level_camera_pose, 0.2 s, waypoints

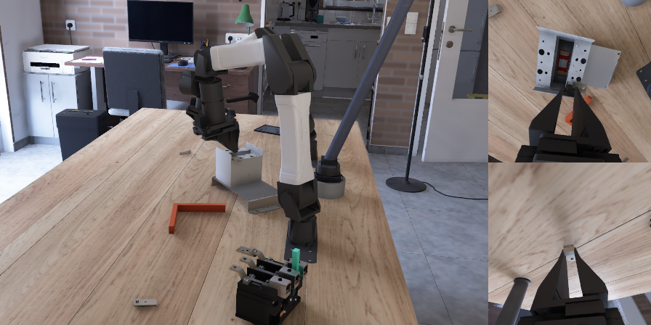R -111 509 1750, -15 98 11, -52 1 -85, 16. L -17 405 1281, 12 99 11, 52 3 -85, 21. Camera 1302, 1 33 94, 100 -3 0
R472627687485598511448501415016 L496601570512599511552503415021

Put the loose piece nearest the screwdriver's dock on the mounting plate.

R472624687484598511450501414006 L496599570509599513552507415021
